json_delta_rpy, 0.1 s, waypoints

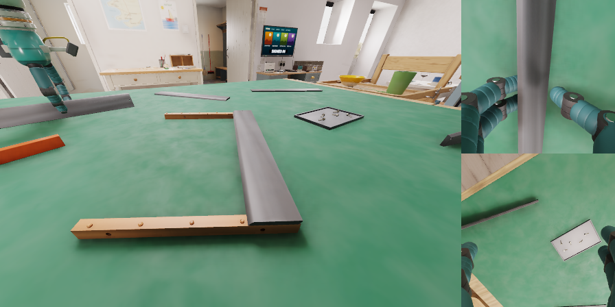R 432 -382 263, 0 0 -100, 0 100 0, 126, tips 0 -75 146, 12 74 147, -12 74 147. L 578 422 32, 3 2 -100, -78 -63 -4, 26, tips 0 21 145, 12 -22 146, -12 -22 146. Base. Camera 181 -1 138, 84 -1 -54, -1 -100 0

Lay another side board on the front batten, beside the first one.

{"right": {"position": {"x": 0.4, "y": -0.4, "z": -0.3}, "rotation": {"roll": 0.0, "pitch": 0.1, "yaw": 0.0}, "index": {"index_x": 0.0, "index_y": -0.1, "index_z": 0.0}, "middle": {"middle_x": 0.0, "middle_y": -0.1, "middle_z": 0.0}}, "left": {"position": {"x": 0.9, "y": 0.6, "z": -0.7}, "grip": 0.19, "thumb": {"thumb_x": 0.0, "thumb_y": -2.0, "thumb_z": 0.0}, "index": {"index_x": 0.0, "index_y": 1.2, "index_z": 0.0}, "middle": {"middle_x": 0.0, "middle_y": 1.2, "middle_z": 0.0}}, "base": {"forward": 0.0, "left": -0.1, "turn_left": 0.0}}
